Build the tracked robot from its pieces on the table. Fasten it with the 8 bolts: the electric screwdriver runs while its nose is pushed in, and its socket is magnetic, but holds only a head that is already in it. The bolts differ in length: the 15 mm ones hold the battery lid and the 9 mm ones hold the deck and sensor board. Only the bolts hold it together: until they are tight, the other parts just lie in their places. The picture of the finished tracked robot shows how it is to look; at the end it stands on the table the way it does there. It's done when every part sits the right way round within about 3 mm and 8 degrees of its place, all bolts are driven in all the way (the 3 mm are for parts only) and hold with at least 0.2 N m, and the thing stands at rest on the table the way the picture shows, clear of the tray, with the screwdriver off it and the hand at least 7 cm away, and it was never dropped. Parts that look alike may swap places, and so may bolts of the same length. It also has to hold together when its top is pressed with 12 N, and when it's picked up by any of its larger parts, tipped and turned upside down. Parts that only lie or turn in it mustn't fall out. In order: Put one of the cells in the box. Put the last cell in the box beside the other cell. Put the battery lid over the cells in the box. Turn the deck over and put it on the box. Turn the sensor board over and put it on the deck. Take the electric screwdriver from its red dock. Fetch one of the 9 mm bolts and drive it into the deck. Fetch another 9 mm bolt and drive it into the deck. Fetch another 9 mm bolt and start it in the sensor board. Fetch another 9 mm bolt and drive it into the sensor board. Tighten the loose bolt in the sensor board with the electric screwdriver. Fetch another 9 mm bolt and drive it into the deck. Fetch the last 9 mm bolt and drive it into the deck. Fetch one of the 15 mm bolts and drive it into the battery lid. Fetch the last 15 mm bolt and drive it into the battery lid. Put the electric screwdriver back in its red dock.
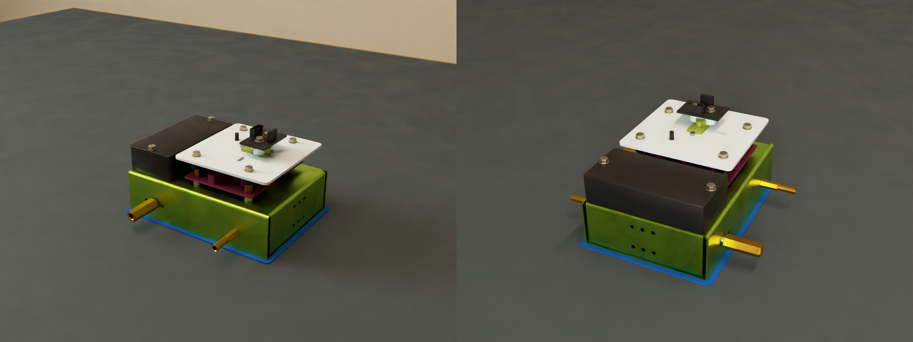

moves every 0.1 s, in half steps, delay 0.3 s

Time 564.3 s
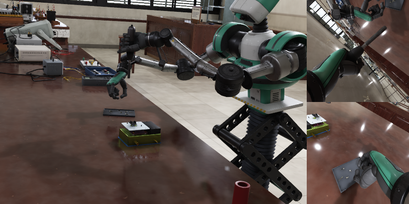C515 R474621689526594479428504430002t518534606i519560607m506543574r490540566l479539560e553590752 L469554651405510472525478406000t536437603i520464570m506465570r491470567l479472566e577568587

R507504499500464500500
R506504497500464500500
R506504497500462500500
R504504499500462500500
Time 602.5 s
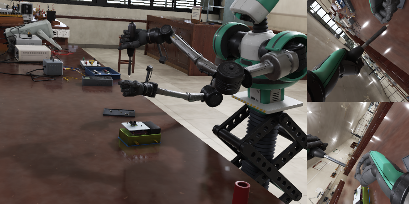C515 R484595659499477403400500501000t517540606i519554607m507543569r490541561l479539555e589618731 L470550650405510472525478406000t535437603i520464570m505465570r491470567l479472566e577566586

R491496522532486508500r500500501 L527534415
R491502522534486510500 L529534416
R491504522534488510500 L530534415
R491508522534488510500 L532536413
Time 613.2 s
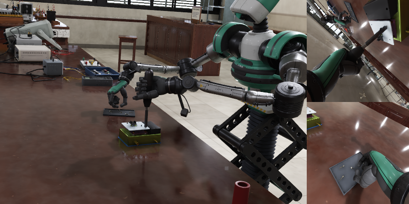C515 R474632689522594475419504442002t517535607i518559608m507543574r490540566l479539559e556590756 L490588591405511472525478406000t535437603i520464570m506465570r491470567l479472566e619574551

Li501493486
hold
hold
hold
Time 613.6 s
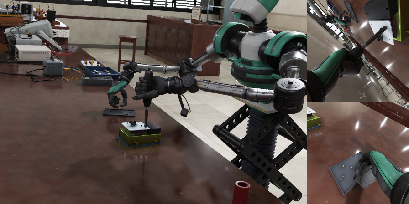C515 R474632689522594475419504442002t517535607i518559608m507543574r490540566l479539559e556590756 L490588591405511472525478406000t536437603i520464570m506465570r491470567l479472566e619570549

Li502493486
hold
hold
hold
hold
hold
hold
hold
Li501492486
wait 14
Lm499490486
hold
hold
hold
hold
L500502500
L500504500m500490486
L500506500i501492486
L500506500
L500506500
L500506500
L500506500
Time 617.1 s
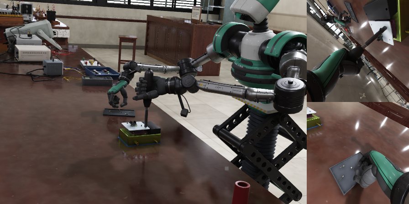C515 R474632689522594475419504442002t517535607i518559608m507543574r490540566l479539559e556590756 L490588591405511472525478406000t536437603i520464570m505465570r491470567l479472566e619570550

L499506499
L499506499
L500506500
L500508500
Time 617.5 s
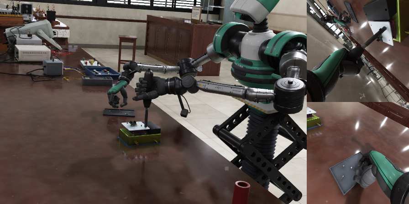C515 R474632689522594475419504442002t517535607i518559608m507543574r490540566l479539559e556590756 L490588591405511472525478406000t536437603i520464570m505465570r491470567l479472566e619570550

hold
hold
hold
hold
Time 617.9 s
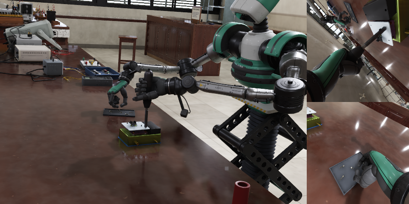C515 R474632689522594475419504442002t517535607i518559608m507543574r490540566l479539559e556590756 L490589591405512472525478406000t536437603i520464570m505465570r491470567l479472566e619570550

Lm501490485
L500508500
hold
L500506500
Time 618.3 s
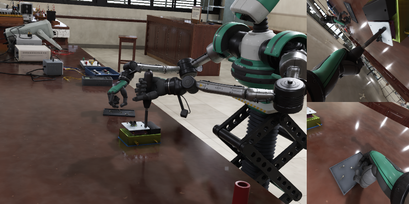C515 R474632689522594475419504442002t517535607i518559608m507543574r490540566l479539559e556590756 L490589591405512472525478406000t536437603i520464570m505465570r491470567l479472566e619570550

hold
Lm500490486
L500508500
hold
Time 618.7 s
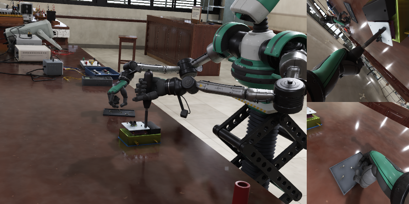C515 R474632689522594475419504442002t517535607i518559608m507543574r490540566l479539559e556590756 L490589591405512472525478406000t536437603i520464570m506465570r491470567l479472566e618570550

hold
hold
hold
hold
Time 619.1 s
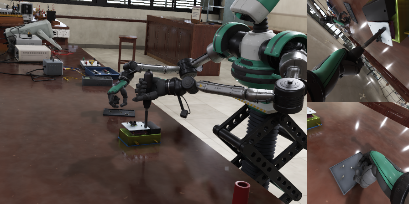C515 R474632689522594475419504442002t517535607i518559608m507543574r490540566l479539559e556590756 L490589591405512472525478406000t536437603i520464570m506465570r491470567l479472566e618570550

Lm499490486
hold
L500508500
hold
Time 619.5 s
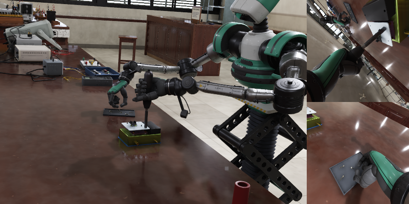C515 R474632689522594475419504442002t517535607i518559608m507543574r490540566l479539559e556590756 L490589591405512472525478406000t536437603i520464570m506465570r491470567l479472566e618570550

hold
hold
hold
hold
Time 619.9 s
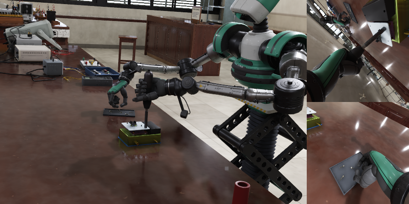C515 R474632689522594475419504442002t517535607i518559608m507543574r490540566l479539559e556590756 L490589591405512472525478406000t536437603i520464570m505465570r491470567l479472566e619570550

L499508499
L500508500m500490486
hold
hold
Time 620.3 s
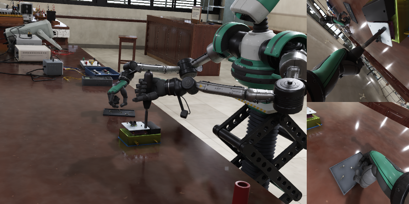C515 R474632689522594475419504442002t517535607i518559608m507543574r490540566l479539559e556590756 L490589591405512472525478406000t536437603i520464570m505465570r491470567l479472566e619570550

hold
hold
hold
hold
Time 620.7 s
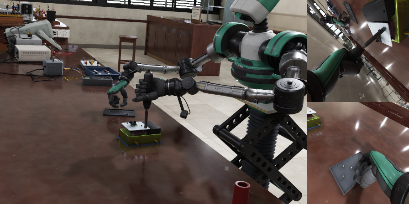C515 R474632689522594475419504442002t517535607i518559608m507543574r490540566l479539559e556590756 L490590591405512472525478406000t536437603i520464570m505465570r491470567l479472566e619570550

Lm501490485
Le496476493
L500506500
L503500500
L503494500
L504486502
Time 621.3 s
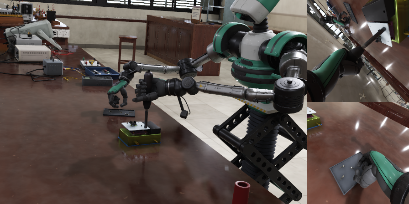C515 R474632689522594475419504442002t517535607i518559608m507543574r490540566l479539559e556590756 L490590591405511472525478406000t536437603i520464570m506465570r491470567l479472566e618566549

L504480502m500490486
L503472503
L503472500
hold
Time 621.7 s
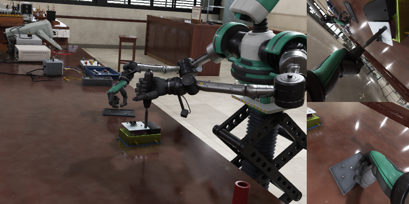C515 R474632689522594475419504442002t517535607i518559608m507543574r490540566l479539559e556590756 L491589591405511472525478406000t536437603i520464570m506465570r491470567l479472566e618566548

Lm499490486
hold
hold
hold
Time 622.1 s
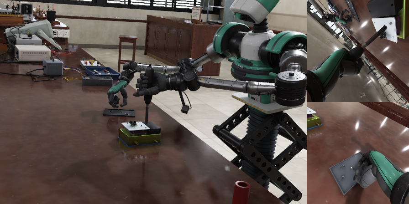C515 R474632689522594475419504442002t517535607i518559608m507543574r490540566l479539559e556590756 L491584591405511472525479406000t536437603i520464570m506465570r491470567l479472566e618564548

hold
Li501493485
hold
hold
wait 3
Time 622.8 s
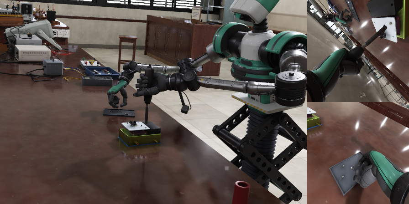C515 R474632689522594475419504442002t517535607i518559608m507543574r490540566l479539559e556590756 L491584591405511472525479406000t536437603i520464570m505465570r491470567l479472566e618564548

hold
hold
hold
hold
hold
hold
Lm500490486
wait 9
Li501493486
L501496501
L501484501
L500468503
L497456511e490470498
L493452525
L484456550
L475466573
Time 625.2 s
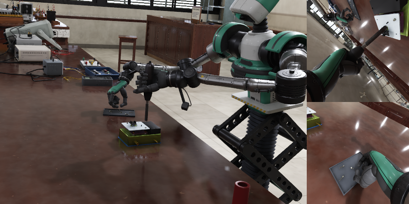C515 R474632689522594475419504442002t517535607i518559608m507543574r490540566l479539559e556590756 L490580591405511472525479406000t536437603i520464570m505465570r491470567l479471566e618562547

L470468585
L471466589
L475466588
L477466584e440500542
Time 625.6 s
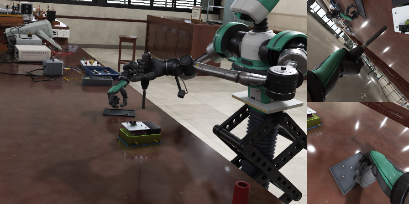C515 R474632689522594475419504442002t517535607i518559608m507543574r490540566l479539559e556590756 L485571605405511472525479406000t536437603i520464570m505465570r491470567l479472566e608561552

L473468582
L471466584
L468464587
L468464587
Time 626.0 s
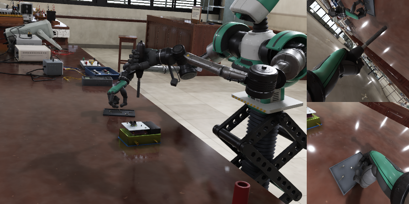C515 R474632689522594475419504442002t517535607i518559608m507543574r490540566l479539559e556590756 L479565623405511472525478406000t536437603i520464570m505465570r491470567l479472566e594562561

L470466582501500501500
L474472575e457482556
L482476557
L490482539
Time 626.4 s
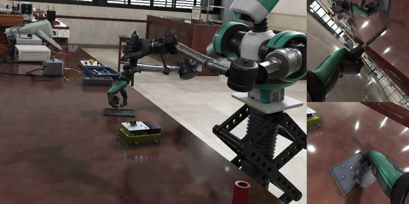C515 R474632689522594475419504442002t517535607i518559608m507543574r490540566l479539559e556590756 L473559639405511472526479406000t536437603i520464570m505465570r491470567l479472566e585560571

L495488518
L498494507
hold
hold
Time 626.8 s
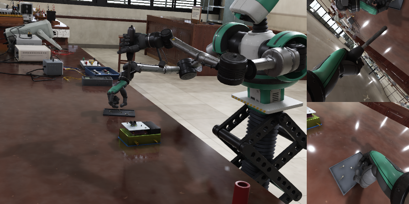C515 R474632689522594475419504442002t517535607i518559608m507543574r490540566l479539559e556590756 L469554651405510472526479406000t536437603i520464570m505465570r491470567l479471566e577557582

hold
hold
hold
hold
hold
Ll499487482
hold
hold
hold
hold
Ll498488482
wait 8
R501500499
R504502496
R505504493
R506504492
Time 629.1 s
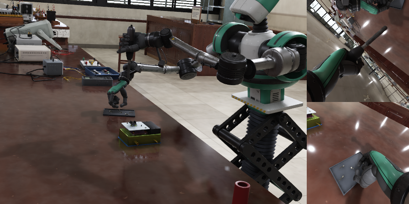C515 R474632689522594475419504442002t517535607i518559608m507543574r490540566l479539559e556590756 L469554651405510472526479406000t536437603i520464570m505465570r491470567l479471566e577557582

R507504493
R507504493
R506506495
R505508493 Ll498488483
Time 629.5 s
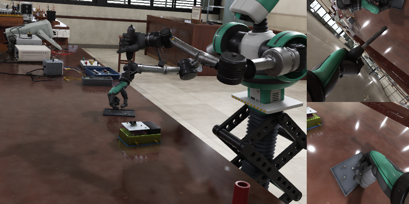C515 R475633688522594475419504441002t517535607i518559608m507543574r490540566l479539559e557591756 L469554651405510472526479406000t536437603i520464570m505465570r491470567l479471566e577557582

R503510494500502500500
R503510497
R501508499
R500508500
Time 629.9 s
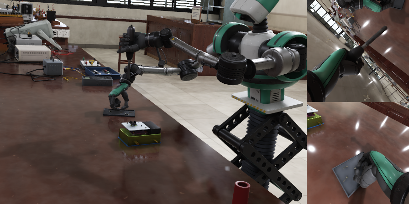C515 R476635686522594475419504442002t517535607i518559608m507543574r490540566l479539559e557591756 L469554651405510472526479406000t536437603i520464570m505465570r491470567l479471566e577557582

R500508500
R503510500
R503510500 Lr498490484
R501498501
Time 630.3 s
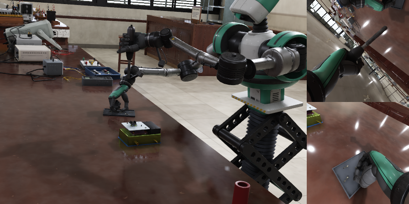C515 R476637686522594475418504442002t517535607i518559608m507543574r490540566l479539559e558592755 L469554651405510472526479406000t536437603i520464570m505465570r491470567l479471566e577557582

Rt500501499i500498500
Rt501504498i501495498m500500498r500500497l500500498
Rt501507496i501493496m500500497l501500497 Ll499488482
R501498499m500500497r500500497
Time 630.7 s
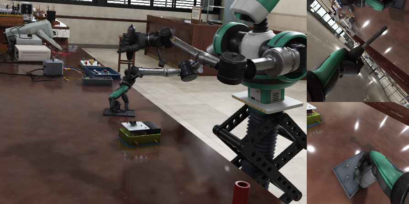C515 R476637686522594475418504442001t518535606i518559608m507543574r490540566l479539559e558592755 L469554651405510472526479406000t536437603i520464570m505465570r491470567l479471566e577557582

Rt500504498m500500497r500500497l501501497
Rt499494503i499506503m499500502r500500502l500500502
Rt499496503i499504503r500501503
R501500499m500500502l500500503 Lr499490485
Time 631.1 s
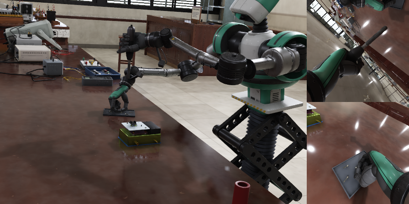C515 R476637686522594475418504442000t518541603i519553604m507543570r490540562l479539556e558592755 L469554651405510472526479406000t536437603i520464570m505465570r491470567l479471566e577557582

R501502499m500501502r500500502 Ll498488482
Ri500500501l500500501
R501504499
hold
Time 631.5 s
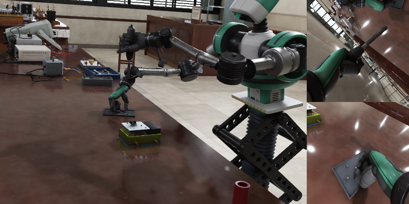C515 R476637686522594475418504442000t518537606i519557607m506543573r490541565l479539559e558592755 L469554651405510472526479406000t536437603i520464570m505465570r491470567l479471566e577557582

Rt500504500i500497501
Ri500496501
hold
Rt500503500i500497500 Lr499490484
Rt500499500i500499500
Rt500502499i500497499m500500498r500500498l500500498
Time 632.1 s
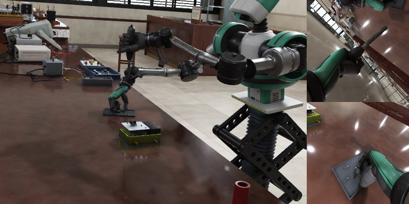C515 R476637686522594475418503442000t518539606i519554607m506544574r490540566l479539560e557592755 L469554651405510472526479406000t536437603i520464570m505465570r491470567l479471566e577557582

R501502501m500500497r500500497
Rm500500497l500500497
R501502501m500500497r500500497
Rm500500497r500500497l501500498
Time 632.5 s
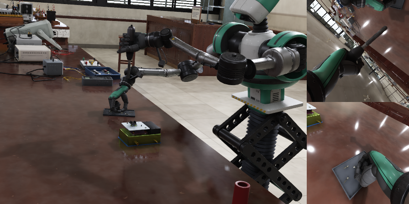C515 R476638686522594475418504442000t518540606i519552607m506544573r490540565l479539559e557592755 L469554651405510472526479406000t536437603i520464570m505465570r491470567l479471566e577557582

Rt500503499m500500497l500501498
Rt500502499m500500497r500501498l500501498e506512492
R503498500
R503494500r499501499
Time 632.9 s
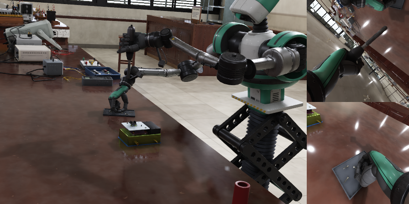C515 R476638686522594475418504442000t518540606i519552607m506544569r491540562l479539556e557592755 L469554651405510472526479406000t536437603i520464570m505465570r491470567l479471566e577557582

R501488501i500498499
R501484501m500500501
R500480500
R501480499 Ll499488482
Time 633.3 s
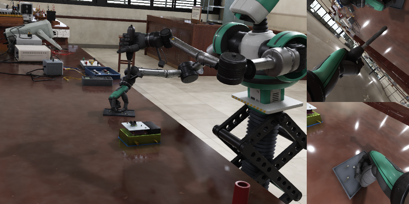C515 R476637686522594475418504442000t517540606i519552608m506544567r490541560l479540554e558594754 L469554651405510472526479406000t536437603i520464570m505465570r491470567l479471566e577557582

R501484499 Li502492486
hold
hold
hold
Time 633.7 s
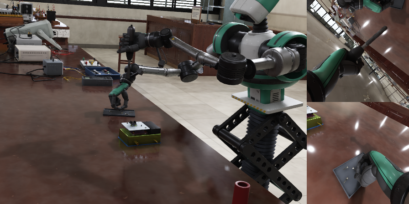C515 R476633686522594475418504442000t517540606i519552608m506544567r490541560l479540554e558593755 L469554651405510472526479406000t536437603i520464570m505465570r491470567l479471566e577557582

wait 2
R500494500t500499500i500501500m500500502r500500502l500500502 Ll498488482
R500490503t500496500i499505500r500501503l500500503
R497492508t500494500i499507500m500500502r500500504l500500503
R491498514t500497500i499504500m500500502 Li501492486
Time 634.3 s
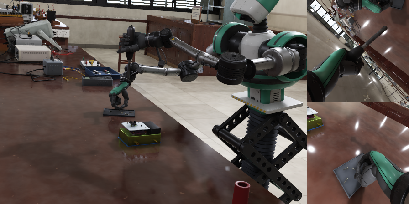C515 R476633686522594475418504442000t517540606i519552608m506544568r490541560l479540555e557593754 L469554651405510472526479406000t536437603i520464570m505465570r491470567l479471566e577557582

R490500515t500498500i499503500m500500502r500500502l500500502
R490498512i500501500m500500502r500500502 Lm500490485
R494498508m500500502
Rm500500502r500499501l501499501
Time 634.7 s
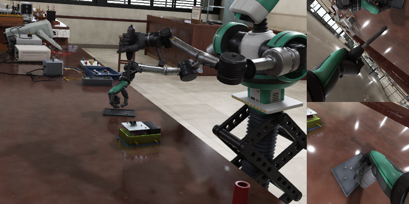C515 R475632688522594475418504442000t517536606i518558608m507544570r490541564l478540558e557592755 L469554651405510472526479406000t536437603i520464570m505465570r491470567l479471566e577557582

Rm500500502
Rm500500502
hold
hold
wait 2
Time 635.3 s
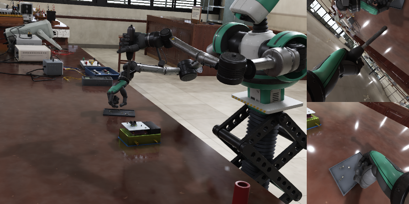C515 R474632689522594475418504442001t517535606i518559608m507543574r490540566l479539560e557592755 L469554651405510472526479406000t536437603i520464570m506465570r491470567l479472565e577557582

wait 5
Lm500490486
Ll498488481
hold
hold
hold
Li501492486
hold
hold
hold
hold
Ll499488482
Lr500490484
hold
hold
Lm499490486r499490484
hold
Ll498488482
hold
hold
hold
hold
R506498497500506500500
R510498496500510500500 Lr498490484
R512498495500512500500 Lm500490486
R510498493500510500500
hold
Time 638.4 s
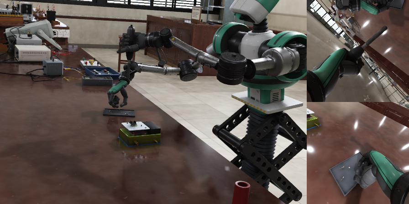C515 R475632689522594474417504444001t517535606i518559608m507543574r490540566l479539560e557592755 L469554651405510472526479406000t536437603i520464570m505465570r491470567l479472565e577557582

Lr499490484
hold
hold
hold
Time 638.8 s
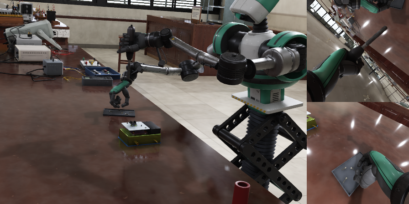C515 R476632688520594473414504449001t517535606i518559608m507543574r490540566l479539560e559592756 L469554651405510472526479406000t536437603i520464570m505465570r491470567l479472565e577557582

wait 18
Lm501490486
hold
R501500499
R503502494 Lr499490484
R505504490501498499500 Li501493486m500490486
R505504490
R506504492500496500500
R505506493
R505508493 Lm499490486
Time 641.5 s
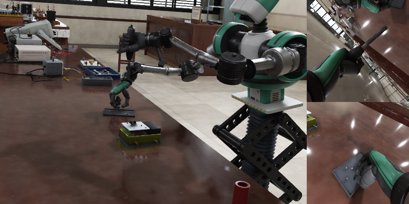C515 R476632687521594474414505449001t517535606i518559608m507543574r490540566l479539560e559593756 L469554651405510472526479406000t536437603i520464570m506465570r491470567l479472565e577557582

R505508493500498500500
R504508496
R503508497
R503510497
